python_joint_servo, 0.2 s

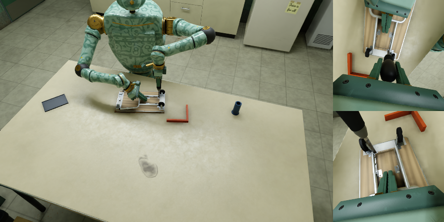R joints 66 20 -71 99 -129 69 -41, 468 82 791, 1 67 -74, 100 -1 0, 2. L joints 124 44 -110 123 127 -92 12, 436 171 911, 0 -2 -100, -100 1 0, 34. Torso joints 220. Base. Camera 1473 247 1854, -65 -2 -76, -3 100 1
right.servo_j([1.147, 0.344, -1.245, 1.727, -2.247, 1.198, -0.714])
right.gripper.move(0.002)
left.servo_j([2.166, 0.775, -1.915, 2.142, 2.222, -1.604, 0.201])
left.gripper.move(0.034)
torso.move(0.220)
base.move(0.000, 0.000, 0.000)

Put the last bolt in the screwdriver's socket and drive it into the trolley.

right.servo_j([1.147, 0.342, -1.247, 1.722, -2.248, 1.198, -0.714])
right.gripper.move(0.006)
left.servo_j([2.153, 0.778, -1.919, 2.142, 2.204, -1.596, 0.198])
left.gripper.move(0.024)
